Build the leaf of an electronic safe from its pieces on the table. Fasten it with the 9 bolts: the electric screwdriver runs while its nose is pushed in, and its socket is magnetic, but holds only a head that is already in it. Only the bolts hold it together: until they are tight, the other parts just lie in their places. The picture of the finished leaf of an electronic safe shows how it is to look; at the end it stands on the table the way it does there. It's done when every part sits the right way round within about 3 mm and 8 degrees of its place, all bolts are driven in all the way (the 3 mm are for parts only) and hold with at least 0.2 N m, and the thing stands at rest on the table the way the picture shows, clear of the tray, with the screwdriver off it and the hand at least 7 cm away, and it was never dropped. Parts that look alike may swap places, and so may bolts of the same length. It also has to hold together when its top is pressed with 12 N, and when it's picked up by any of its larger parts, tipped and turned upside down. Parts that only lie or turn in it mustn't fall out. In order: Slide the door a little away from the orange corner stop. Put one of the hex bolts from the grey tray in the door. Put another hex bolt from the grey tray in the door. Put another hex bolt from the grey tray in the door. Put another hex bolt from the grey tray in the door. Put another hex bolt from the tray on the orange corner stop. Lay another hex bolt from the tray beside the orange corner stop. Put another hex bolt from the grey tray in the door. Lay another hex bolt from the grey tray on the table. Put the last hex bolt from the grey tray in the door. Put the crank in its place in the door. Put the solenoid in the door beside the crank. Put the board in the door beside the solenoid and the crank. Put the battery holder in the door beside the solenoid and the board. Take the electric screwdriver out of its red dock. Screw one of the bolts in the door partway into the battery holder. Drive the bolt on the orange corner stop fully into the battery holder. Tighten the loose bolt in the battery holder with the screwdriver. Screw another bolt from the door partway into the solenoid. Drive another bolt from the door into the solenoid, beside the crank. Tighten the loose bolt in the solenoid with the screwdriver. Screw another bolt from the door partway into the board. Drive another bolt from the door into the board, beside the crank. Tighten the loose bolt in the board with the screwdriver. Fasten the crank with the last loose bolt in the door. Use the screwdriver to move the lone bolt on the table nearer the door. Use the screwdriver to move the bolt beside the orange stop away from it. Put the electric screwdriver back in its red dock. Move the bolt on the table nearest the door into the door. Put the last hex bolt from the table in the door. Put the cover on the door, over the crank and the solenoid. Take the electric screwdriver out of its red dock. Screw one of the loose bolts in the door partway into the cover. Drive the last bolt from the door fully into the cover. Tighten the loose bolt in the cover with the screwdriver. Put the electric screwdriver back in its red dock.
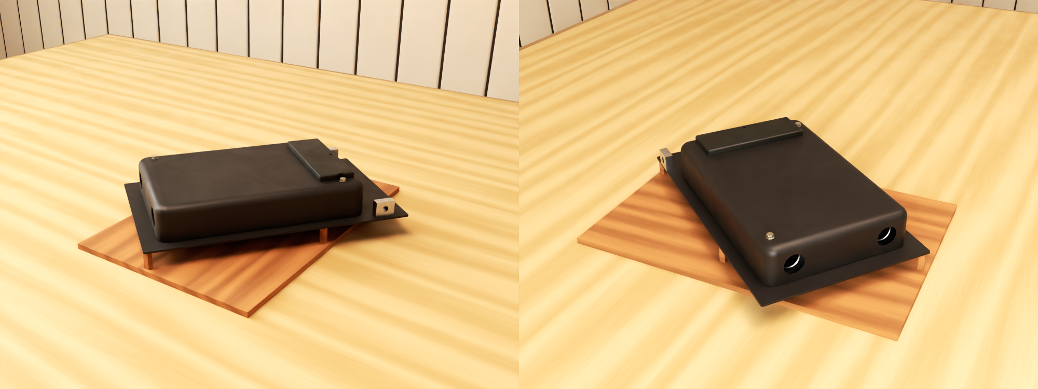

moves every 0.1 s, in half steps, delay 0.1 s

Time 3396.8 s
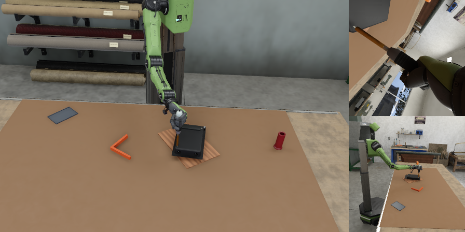C537 R509742548467506406594505467000t535564603i520538568m505537567r491534561e478724669

hold
R502500500
R502500498
hold
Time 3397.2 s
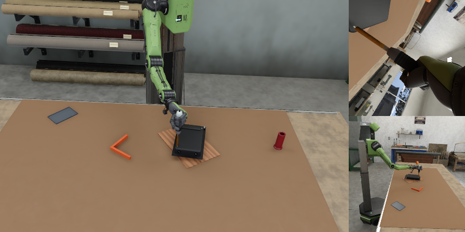C537 R509742548467506406594505467000t535564603i520538568m505537567r491534561e479724669

R502498502
hold
R500500502
R500500500
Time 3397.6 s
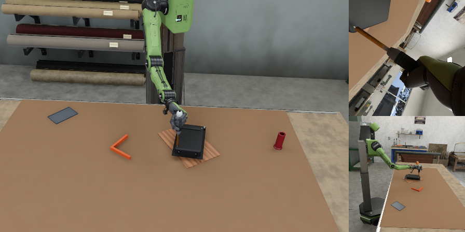C537 R509743548467506406594505467000t535564603i520538568m505537567r491534561e479724669

hold
Rr499507493
R500500502
hold
R500500500
R502498500
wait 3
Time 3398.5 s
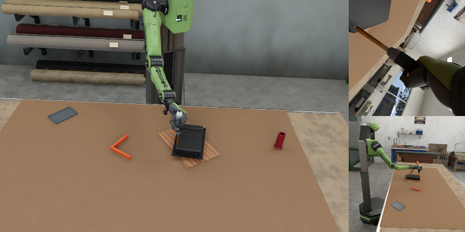C537 R509743548467506406594505467000t535564603i520538568m505537567r490534562e479724669

R500500502
hold
R500502500
R500504498
hold
R498506500
Rm500509491
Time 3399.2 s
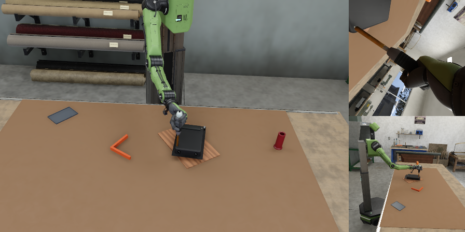C537 R509743547467506406594505467000t535564603i520538568m505537567r490534562e479724668

R496506500
hold
R498508500
R498508500
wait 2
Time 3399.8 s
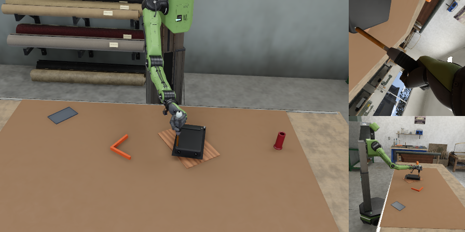C537 R509743547466506406594504467000t535564603i520538568m505536567r490534561e479724668

R498508500
Rm500510492
Rr500508493
R496508500
hold
R496510500
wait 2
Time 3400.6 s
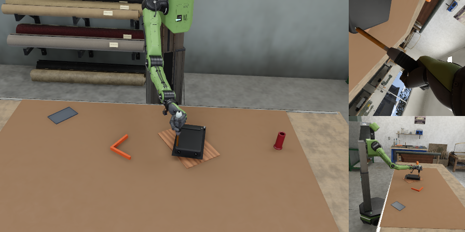C537 R509744547466506406594504467000t535564603i520538568m505537567r491534561e479724668

hold
hold
hold
hold
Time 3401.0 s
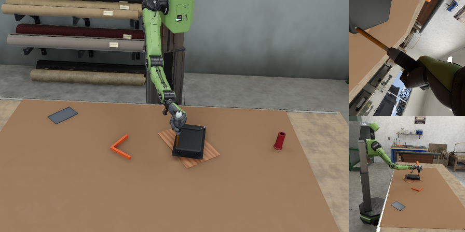C537 R509744547466507406594504467000t535564603i520538568m505537567r491534561e479724668

hold
hold
hold
hold
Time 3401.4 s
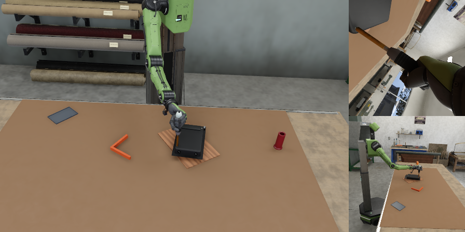C537 R509744547466507406594504467000t535564603i520538568m505537567r491534561e479724668

Rr499508493
hold
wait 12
R500504498
R500502498
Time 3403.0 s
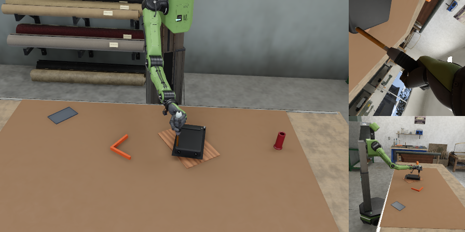C537 R509744547466507406594504467000t535564603i520538568m505537567r491534561e479724668

R500498500
R500498502
R500496502
R502494504
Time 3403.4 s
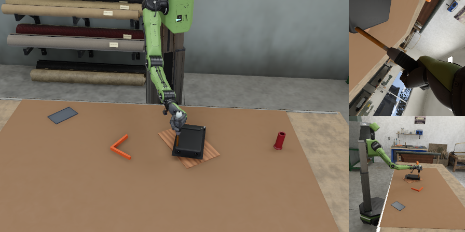C537 R509743547466507406594505467000t535564603i520538568m505537567r491534561e479724668

R502492502
R504492502
hold
R502492502
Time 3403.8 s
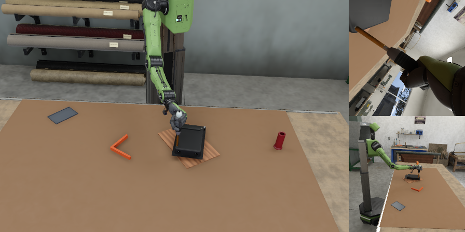C537 R509743548467506406594505467000t535564603i520538568m506537567r491534561e478724669

R502494502
hold
hold
hold
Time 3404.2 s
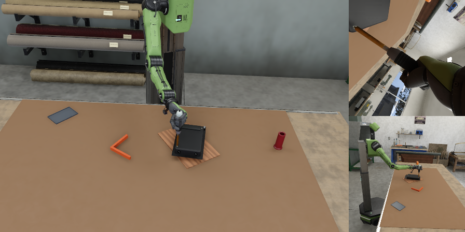C537 R509742548467506406594505467000t535564603i520538568m506537567r491534561e479724669

hold
hold
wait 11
R500500500
hold
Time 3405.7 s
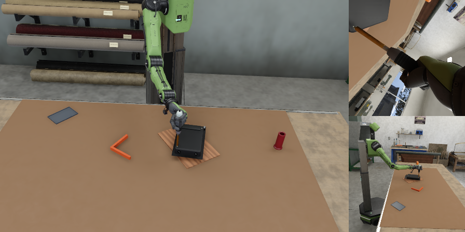C537 R509742548467506406594505467000t535564603i520538568m506537567r491534561e479724669

hold
hold
hold
hold
hold
hold
hold
hold
Rm500509491
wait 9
R500498502m500510492
hold
hold
hold
hold
hold
hold
Ri501507489
R502500500
hold
R502500504
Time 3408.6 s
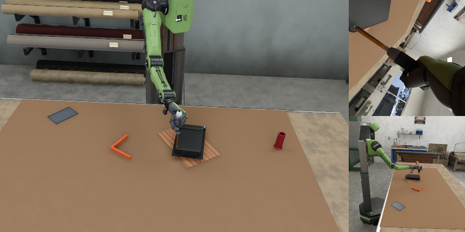C537 R509743547467506406594505467000t535564603i520537568m506537567r491534561e478724669

hold
R500500502
hold
R500500498m499510491
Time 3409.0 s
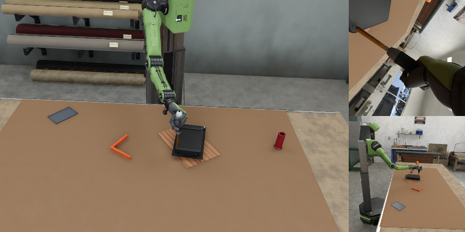C537 R509743548467506406594505467000t535564603i520538568m506537567r491534561e478724669

hold
R498500500i501507490
R498502500
hold
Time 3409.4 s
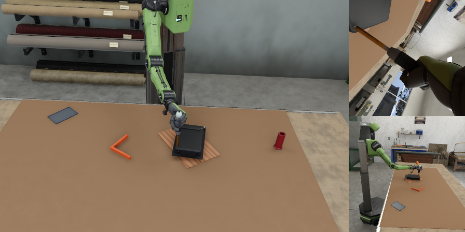C537 R509743547466506406594504467000t535564603i520537568m505537567r491534561e479724669

R500504500
hold
R500506500m500510492
hold
hold
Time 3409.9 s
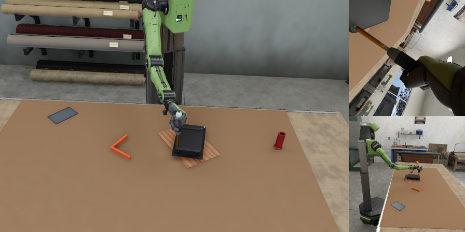C537 R509743547466507406594504467000t535564603i520537568m505537567r491534561e479724668

hold
R500506502
hold
R498508502
R498508500m501510491
hold
R500508500
hold
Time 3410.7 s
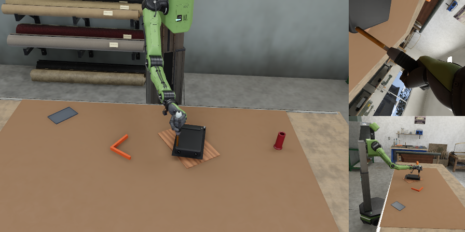C537 R509744547466507406594504467000t535564603i520537568m506537567r491534561e479724668

hold
Rm500510492
hold
Rr500508493
hold
Rm499510492
hold
hold
hold
hold
Ri500507490
hold
hold
hold
Ri501507490m500510491
Rr499507493
hold
Rm501510491
hold
hold
hold
Rm500510492
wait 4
R498510500
hold
hold
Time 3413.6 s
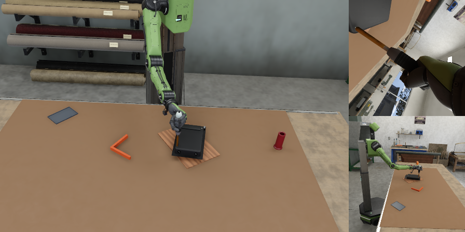C537 R509744547466507406594504467000t535564603i520537568m506537567r491534561e479724668

Rm499510492
hold
Ri501507491
hold
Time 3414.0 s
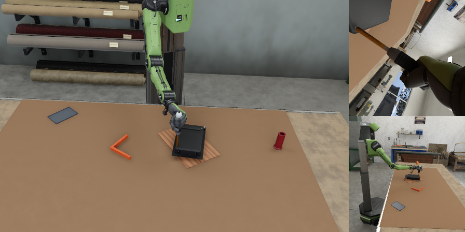C537 R509744547466507406594504467000t535564603i520537568m505537567r491534561e479724668

hold
hold
hold
Rm500510491
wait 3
Rm501510491
hold
Rr500508493
hold
hold
Rm500510492
hold
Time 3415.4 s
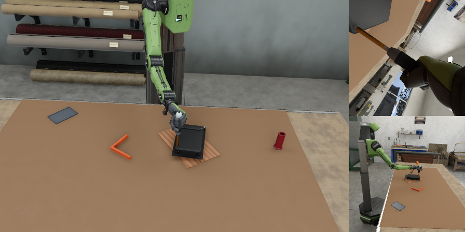C537 R509744547466507406594504467000t535564603i520538568m506537567r491534561e479724668

R498510500
Rr499508493
hold
hold
